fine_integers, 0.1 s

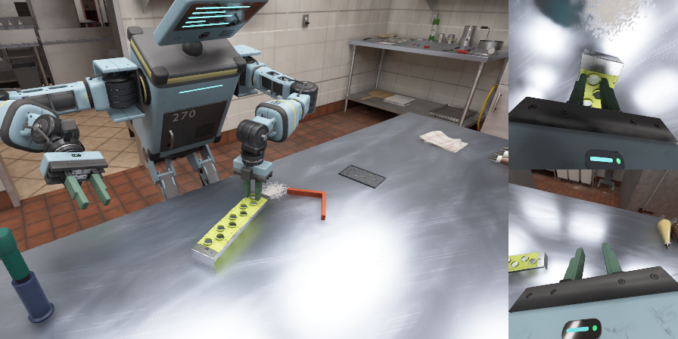R 553 -450 247, 91 10 -41, 25 -91 34, 33. L 504 -20 57, 0 0 -100, 92 40 0, 26. Base. Camera 1144 -490 601, -70 52 -49, 60 80 0
55310,-44962,24674,24467,6047,16172,3321,50360,-2030,5704,-17190,-26287,-15,2554,0,0,0

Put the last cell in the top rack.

52721,-48210,21766,26979,2537,14352,3321,50351,-2017,5608,-17187,-26278,-5,2402,1,-19,0
